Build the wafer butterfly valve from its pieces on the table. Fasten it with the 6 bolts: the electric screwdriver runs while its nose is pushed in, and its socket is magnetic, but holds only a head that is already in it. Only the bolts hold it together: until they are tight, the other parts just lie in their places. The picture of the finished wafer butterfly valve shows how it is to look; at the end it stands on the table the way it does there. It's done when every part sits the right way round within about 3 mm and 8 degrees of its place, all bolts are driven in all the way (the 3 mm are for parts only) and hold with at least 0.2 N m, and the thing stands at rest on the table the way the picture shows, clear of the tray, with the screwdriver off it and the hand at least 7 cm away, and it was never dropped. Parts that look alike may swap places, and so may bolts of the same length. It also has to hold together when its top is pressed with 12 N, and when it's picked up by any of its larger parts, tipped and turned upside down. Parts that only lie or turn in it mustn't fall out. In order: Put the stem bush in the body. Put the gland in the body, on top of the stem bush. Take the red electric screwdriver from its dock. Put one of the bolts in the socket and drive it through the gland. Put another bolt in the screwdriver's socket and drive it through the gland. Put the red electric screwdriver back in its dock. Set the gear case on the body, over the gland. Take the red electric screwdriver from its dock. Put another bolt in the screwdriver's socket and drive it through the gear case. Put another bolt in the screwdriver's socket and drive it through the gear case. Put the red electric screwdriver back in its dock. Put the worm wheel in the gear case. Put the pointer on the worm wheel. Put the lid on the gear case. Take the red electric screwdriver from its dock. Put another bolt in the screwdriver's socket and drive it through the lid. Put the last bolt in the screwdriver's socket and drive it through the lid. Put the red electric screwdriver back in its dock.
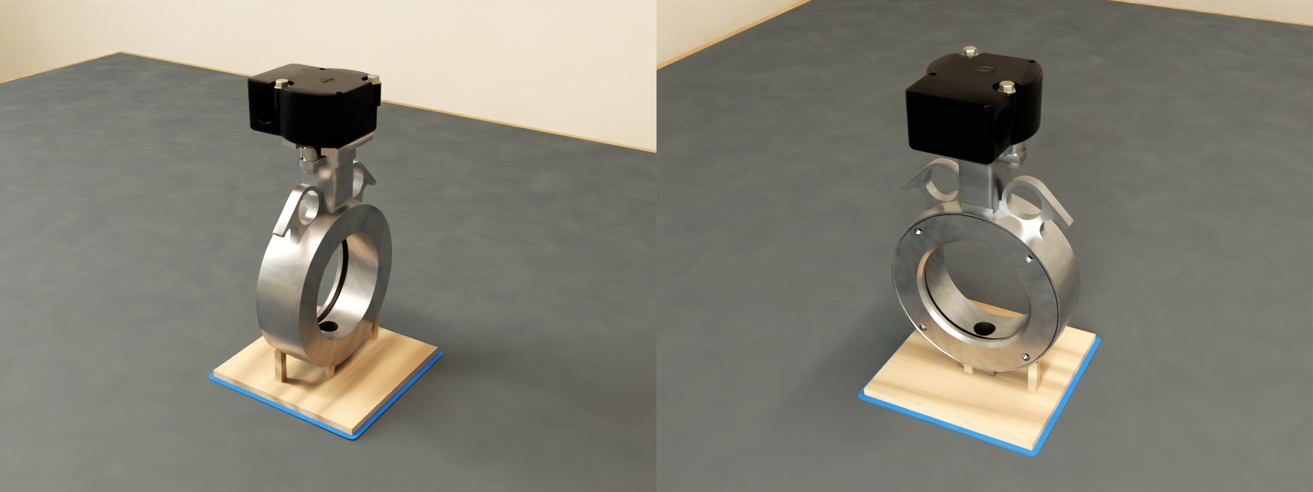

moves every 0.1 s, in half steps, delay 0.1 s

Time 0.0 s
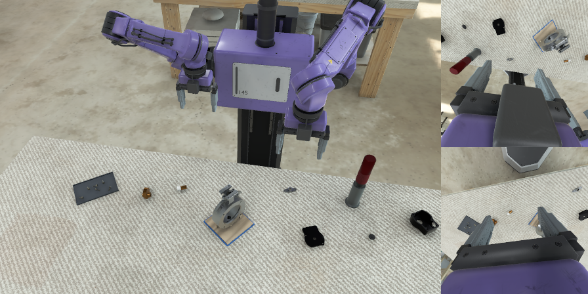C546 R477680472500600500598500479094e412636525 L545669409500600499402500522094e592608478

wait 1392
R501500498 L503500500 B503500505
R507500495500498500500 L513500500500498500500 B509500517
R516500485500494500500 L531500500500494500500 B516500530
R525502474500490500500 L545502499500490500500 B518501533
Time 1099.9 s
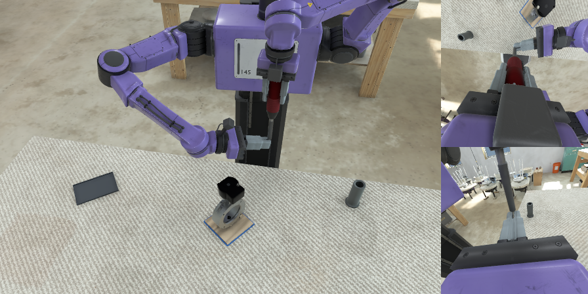C546 R531687437598518512512500401002e416645478 L530646437499600500405499530035e606584473

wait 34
R500500500500500500515
hold
hold
hold
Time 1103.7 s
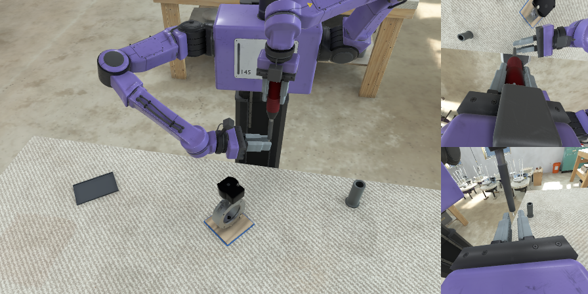C546 R531687437598518512512500401017e416645478 L530646437499600500405499530035e606584473

hold
R496500502
R489498501 L502496501
R472494499 L502492501
R453490497 L500488500
R426484492 L493480496
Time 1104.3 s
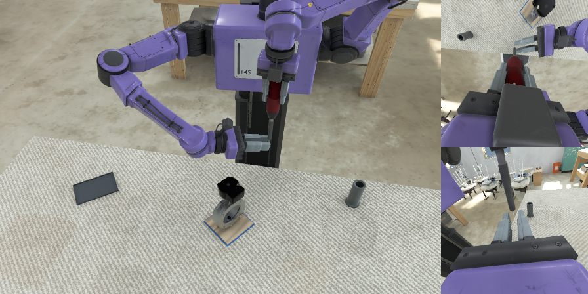C546 R529687437598518512513500401017e415645479 L531646437499600500405499530035e606584473

R403480491 L482478490
R383478486 L463484476
R371476487 L442494461
R373478486 L419512444
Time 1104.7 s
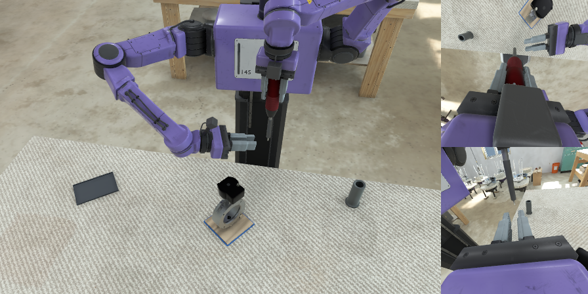C546 R515684435598518512512500401017e409642488 L528643435499600500405499530035e601584472

R381480485 L403526432
R405484488 L389536424e383546442
R430486490e488504529 L383540421
R459492496 L382544420e371574445
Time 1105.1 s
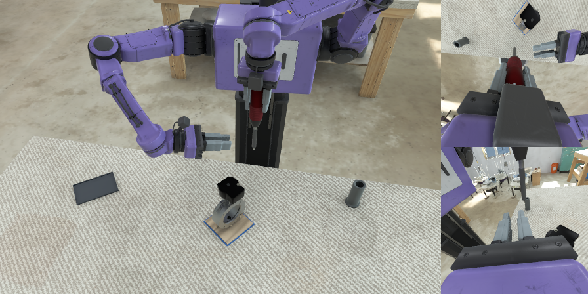C546 R499681433598518512512500401017e406642495 L516646427500600501405500530035e590587466

Re497506510 L386546424
L400544433e384580464
Re499504502 L418544445
R500498500 L443534462
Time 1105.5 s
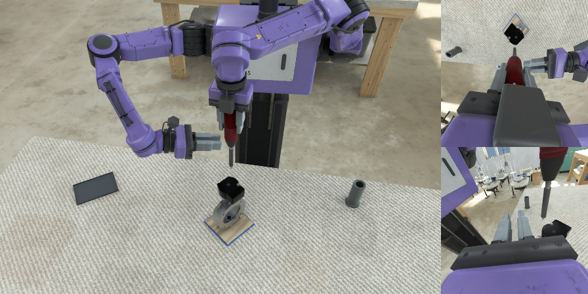C546 R494681432598518512512500401017e405642497 L499653415500600501405500530035e570599459

L467526477
L484514489
hold
hold
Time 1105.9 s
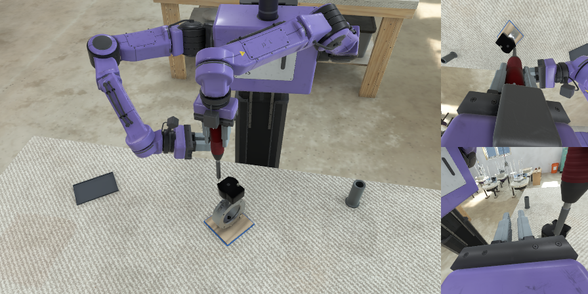C546 R494680432598518512512500401017e405642497 L492658410499600500405499530035e562606456

hold
hold
hold
hold
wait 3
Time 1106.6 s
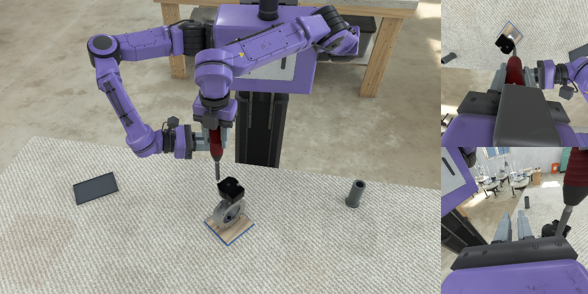C546 R494680432598518512513500401017e405642497 L492658409499600500405499530035e561607456

hold
hold
hold
hold
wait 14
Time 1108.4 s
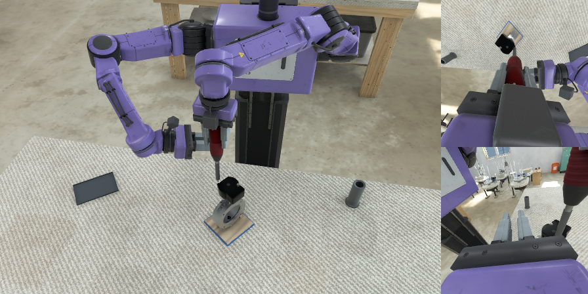C546 R494680432598518512513500401017e405642497 L492658409499600500405499530035e561607456

hold
hold
hold
hold
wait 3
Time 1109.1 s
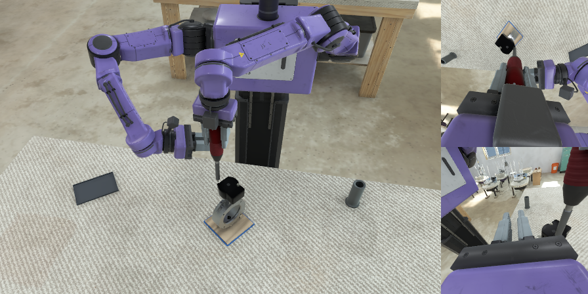C546 R494680432598518512513500401017e405642497 L492658409499600500405499530035e561607456

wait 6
L502498501
L502500501
L503504503
L503508503
L503510503
L502508501
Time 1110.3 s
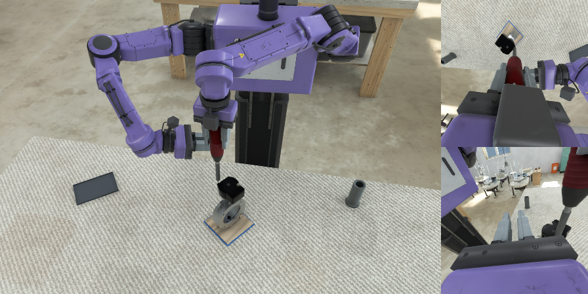C546 R494680432598518512513500401017e405642497 L492659410499600500405499530035e562607456

L502506501
hold
hold
hold
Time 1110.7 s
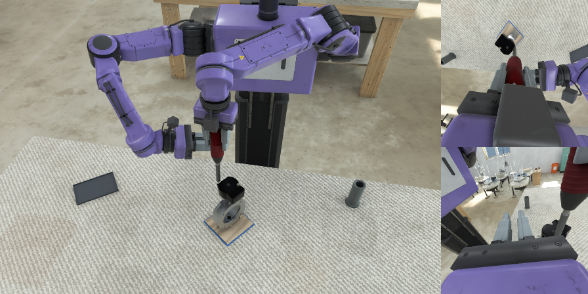C546 R494680432598518512513500401017e405642497 L492660410499600500405499530035e562607456

hold
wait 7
L502498501
L502500501
L503502500
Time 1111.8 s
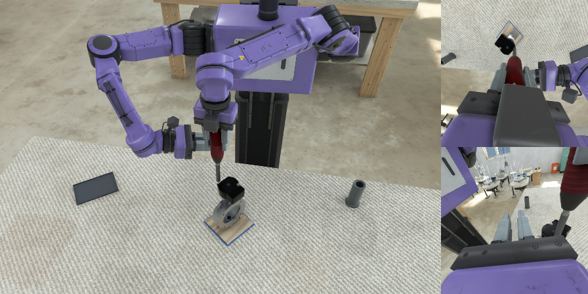C546 R494680432598518512513500401017e405642497 L492660410499600500405499530035e562607456

L503504500
hold
L502504501
hold
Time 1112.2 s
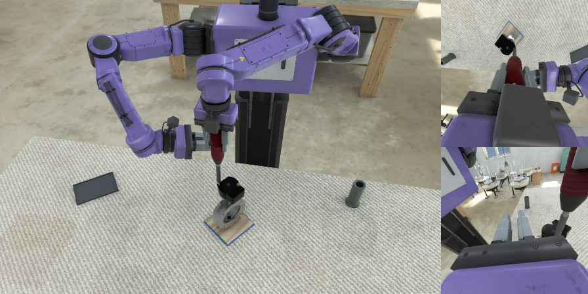C546 R494680432598518512513500401017e405642497 L492661410499600500405499530035e562607456

L500502503
L500502503
L502504501
L502504501
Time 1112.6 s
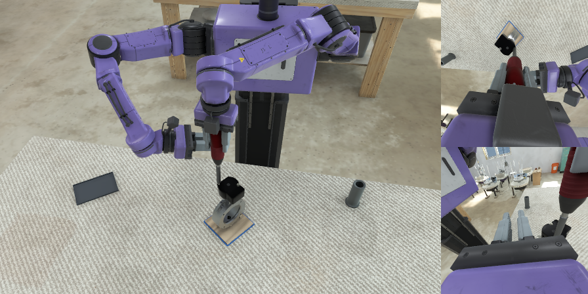C546 R494680432598518512513500401017e405642497 L492662410499600500405499530035e562607456

L502504501
hold
L502502501
L502502501
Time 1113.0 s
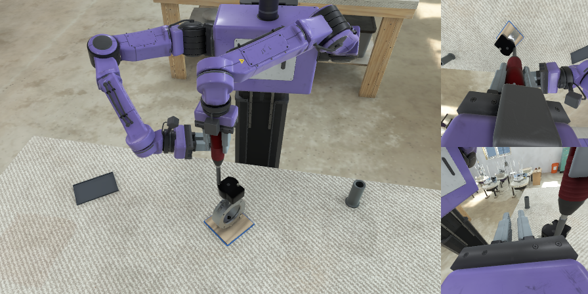C546 R494680432598518512513500401017e405642497 L492663410499600500405499530035e562607456

L500502500
L500502500
hold
L500498500
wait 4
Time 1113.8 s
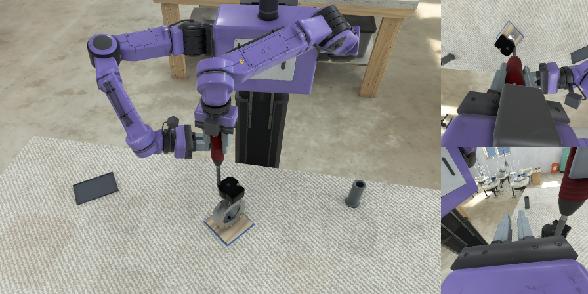C546 R494680432598518512513500401017e405642497 L492663410499600500405499530035e562607456

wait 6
L502504501
L502506501
L502510501
hold
L500510500
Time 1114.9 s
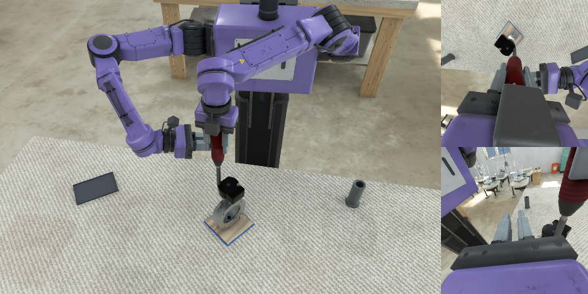C546 R494680432598518512513500401017e405642497 L492663410499600500405499530035e563607456

hold
L500510500
hold
hold
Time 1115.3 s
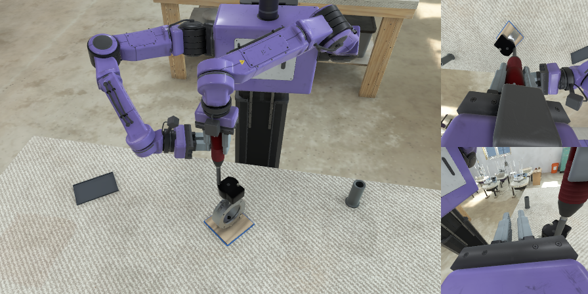C546 R494680432598518512513500401017e405642497 L492664410499600500405499530035e563607456

L500510500
hold
hold
L500510500
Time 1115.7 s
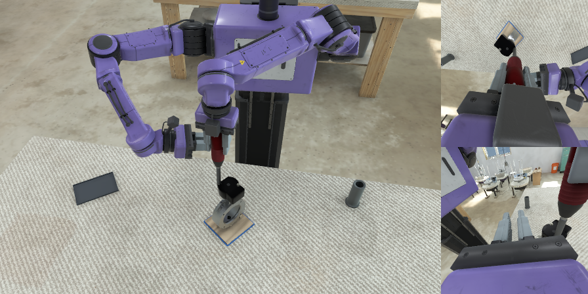C546 R494680432598518512513500401017e405642497 L492664410499600500405499530035e563607456

hold
L500510500
hold
hold
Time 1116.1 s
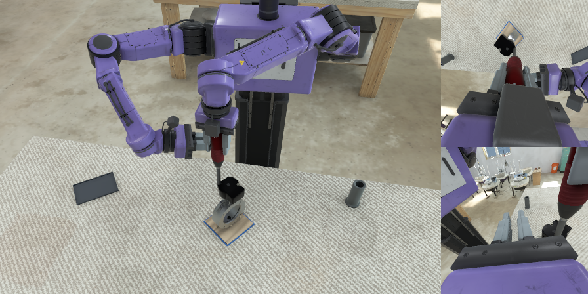C546 R494680433598518512513500401017e405642497 L492665410499600500405499530035e563607456

hold
hold
hold
hold
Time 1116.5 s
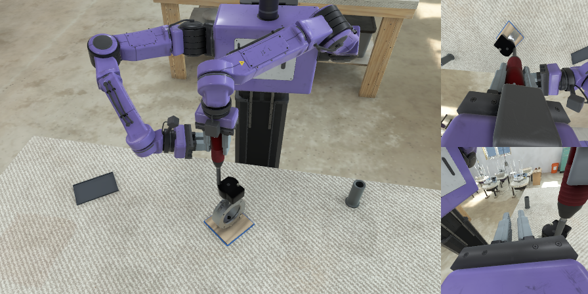C546 R494680432598518512513500401017e405642497 L492665410499600500405499530035e563607456

hold
Le490494512
hold
hold
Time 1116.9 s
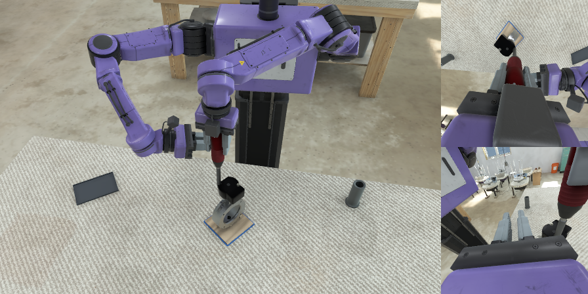C546 R494680432598518512513500401017e405642497 L492665410499600500405499530035e563607456

hold
hold
L500508500
L500510500
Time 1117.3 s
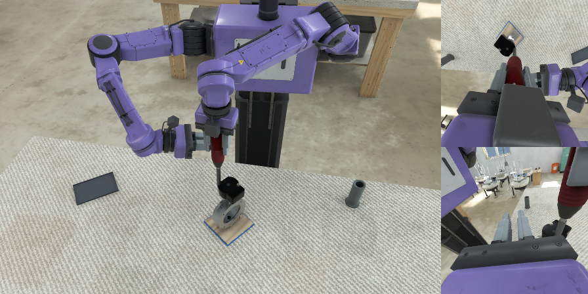C546 R494680433598518512513500401017e405642497 L492665410499600499405499530035e562606457

L500510500
hold
L500510500
hold
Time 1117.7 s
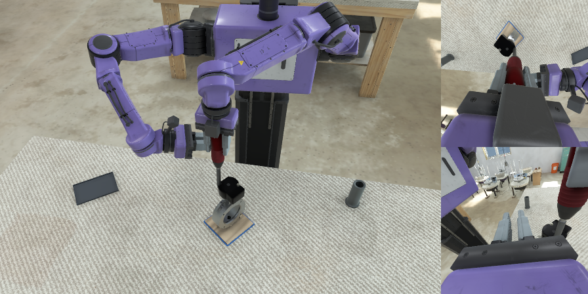C546 R494680432598518512513500401017e405642497 L492665410499600500405499530035e562606457

L500510500
L500510500
L500512500
hold
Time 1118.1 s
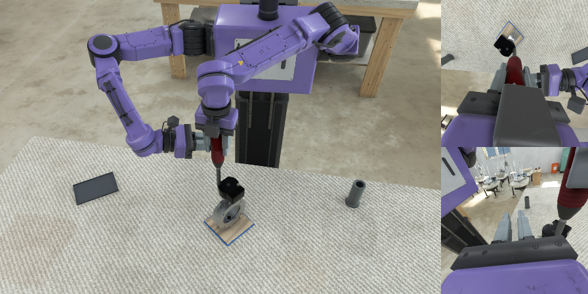C546 R494680433598518512513500401017e405642497 L492665410499600500405499530035e561606457

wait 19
L498508499
L498504499
L498498499
L498490499
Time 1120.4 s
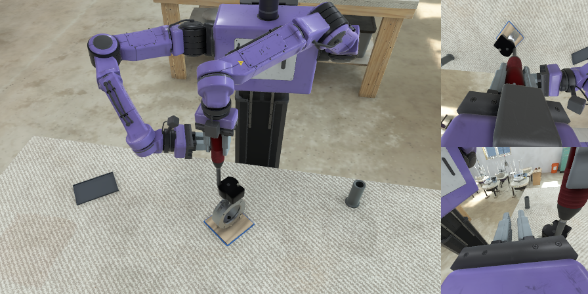C546 R494680433598518512513500401017e405642497 L492665410499600500405499530035e561606457

L500480500
L500472500e504500498
L500464500
L500458500
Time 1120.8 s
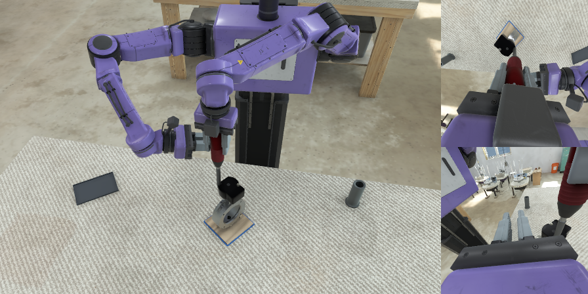C546 R494680432598518512513500401017e405642497 L492664410500600500405500530035e561606457

L502464501
L502474501
hold
hold
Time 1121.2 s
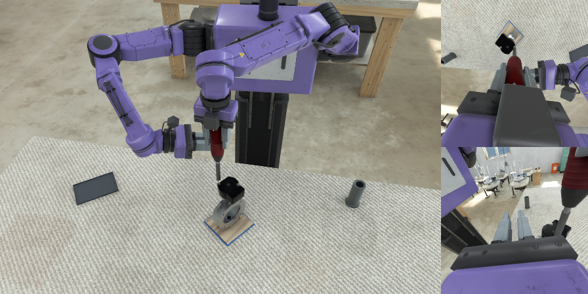C546 R494680432598518512513500401017e405642497 L492658410499600500405499530035e561606458

hold
L502496501
hold
hold
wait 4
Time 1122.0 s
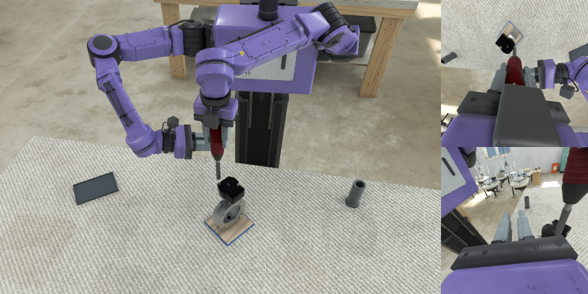C546 R494680432598518512513500401017e405642497 L492658410499600500405499530035e561606458

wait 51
L503496503
L513494503
L530488505e535478496
L556480508500502500500
L583474513500504500500
L610468515500506500500
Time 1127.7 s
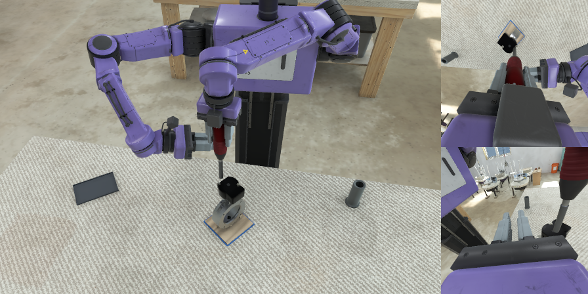C546 R494680432598518512513500401017e405642497 L495657410499600500405499530035e565603457

L629466518500506500500
L639474519500506500500e633446519
L642488522500506500500
L642506522501506498500
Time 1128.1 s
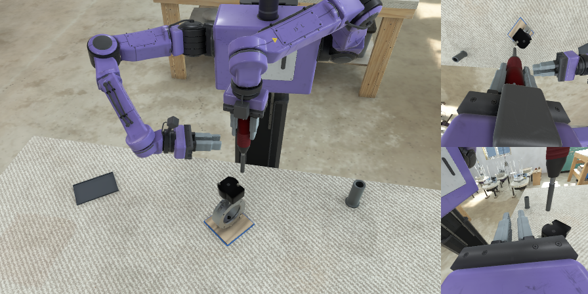C546 R494680432598518512513500401017e405642497 L512653412499600499406499533035e582594460

L641520523501506498500
L640534525501508498500e631494522
L638542526
L641548526501506498500
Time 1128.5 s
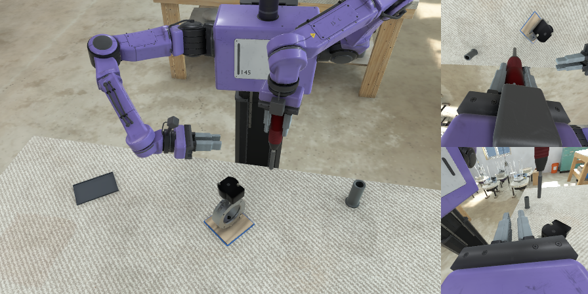C546 R494680432598518512513500401017e405642497 L533655415499600499407499536035e601590463

L642552524501506498500
L642552524501506498500e626530531
L640552525501508498500
L638550523
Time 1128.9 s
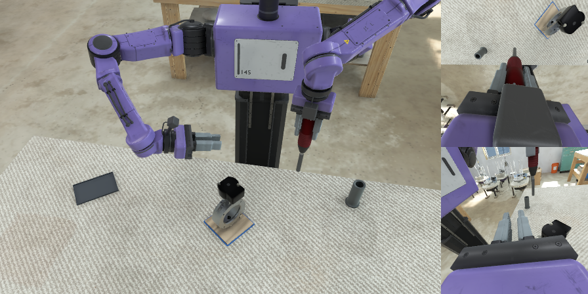C546 R494680432598518512512500401017e405642497 L553662419499600499408499539035e620592468

L636550522500508500500e622562542
L638548523e631592541
L640548525500508500500e638626539
L639548522501506498500e634654541
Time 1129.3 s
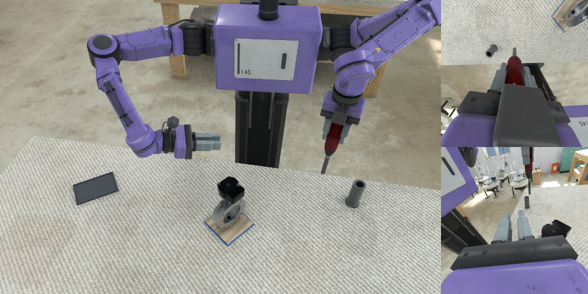C546 R494680432598518512512500401017e405642497 L573670422499600499409499542035e639600473

L636550519501506498500e617666545
L626548516501506498500
L612542514e569644551
L587532512
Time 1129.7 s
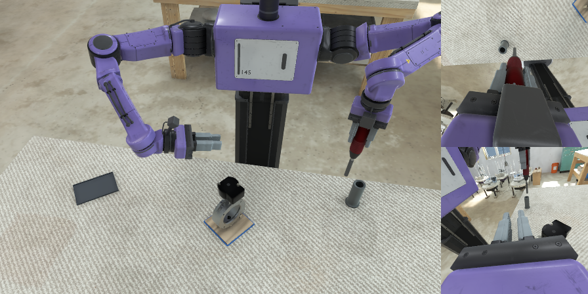C546 R494680432598518512512500401017e405642497 L596678425498600499411499546035e660628482

L563522509
L537514506
hold
hold
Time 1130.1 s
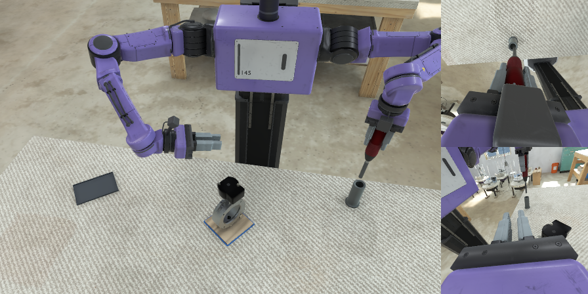C546 R494680432598518512513500401017e405643497 L605682427498600499411499546035e664638486

hold
hold
hold
hold
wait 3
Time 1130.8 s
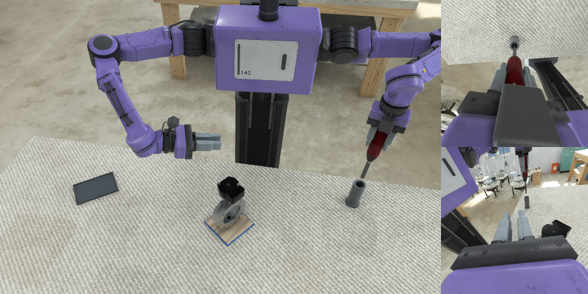C546 R494680432598518512513500401017e405643497 L606682427499600500411499546035e664639486

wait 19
L500500500
L500504500
L500516500
L499526502
L499540502
L499550502
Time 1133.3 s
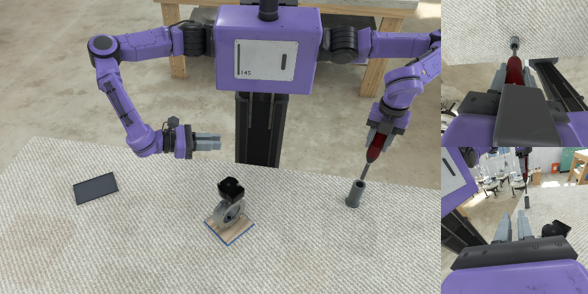C546 R494680432598518512513500401017e405643497 L606685427499600500411499546035e664640486

L499560502
L499570502
L499576502
L500580500
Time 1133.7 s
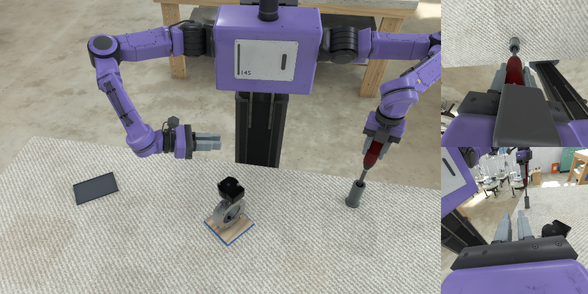C546 R494680432598518512513500401017e405643497 L606693427499600500411499546035e664642486

L502578501
L502572501
L502556501
L500540500
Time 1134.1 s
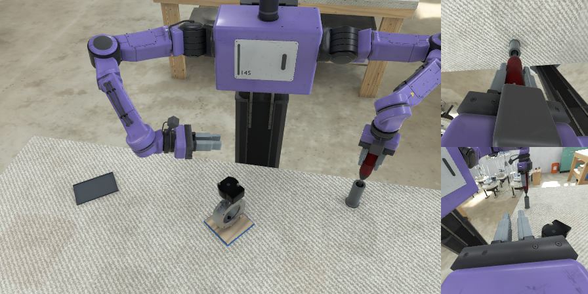C546 R494680432598518512512500401017e405643497 L606706427499600500411499546035e664644486

L500522500
hold
hold
hold
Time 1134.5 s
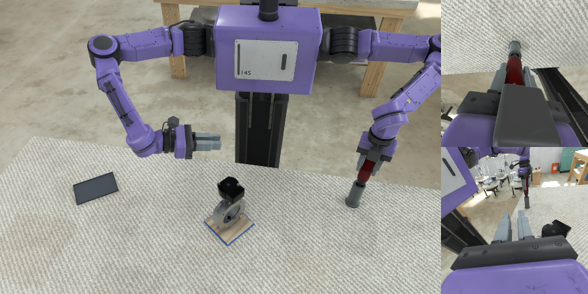C546 R494680432598518512512500401017e405643497 L606710427499600500411499546035e664644486

L500498500
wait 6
L497500500
L496502499
L496504499
L498504499
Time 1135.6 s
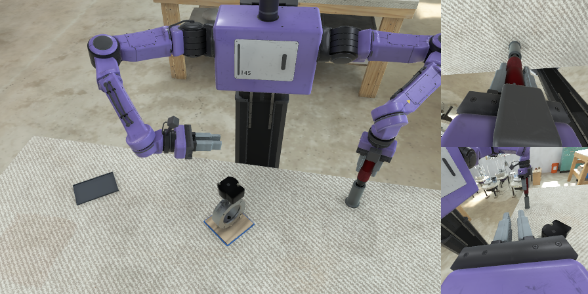C546 R494680432598518512513500401017e405643497 L606710426499600499411499546035e664643485

L500506500
L499506502
L500508503
L500508503
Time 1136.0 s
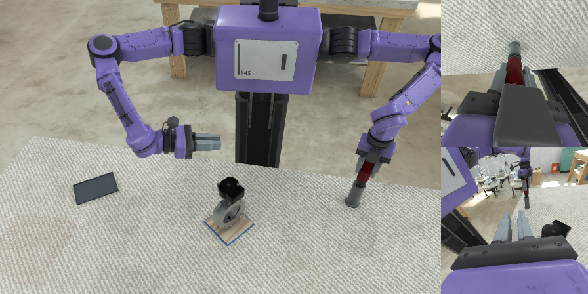C546 R494680432598518512513500401017e405643497 L605712426499600500411499546035e664643485

L499508502
L499506502
L499504502
hold
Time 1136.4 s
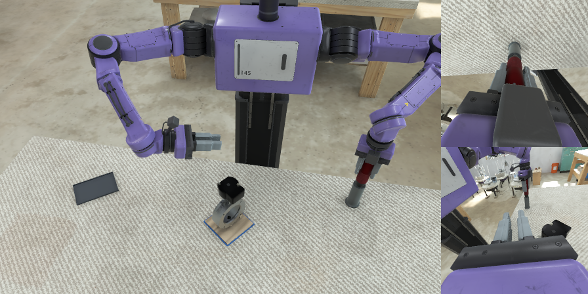C546 R494680432598518512513500401017e405643497 L605713426499600500411499546035e664643485

hold
hold
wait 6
L500500500500500500521
hold
